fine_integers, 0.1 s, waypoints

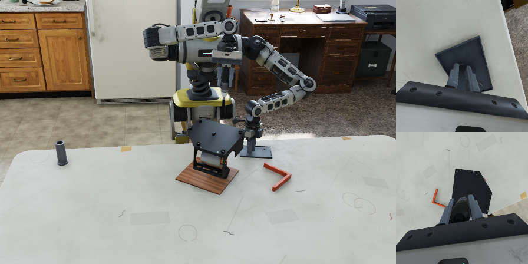R 463 -17 418, 31 -10 -95, -30 -95 0, 30. L 316 165 18, 3 2 -100, -68 73 0, 16. Base. Camera 1886 -377 1037, -85 16 -49, 17 99 3
46336,-1654,41800,30155,-4590,5059,3015,31577,16539,1779,-11344,28936,204,1562,0,0,0

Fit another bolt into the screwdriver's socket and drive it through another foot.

46279,-1718,41824,30117,-4813,5055,0,31721,16681,2989,-11408,28979,44,1562,-31,-10,3
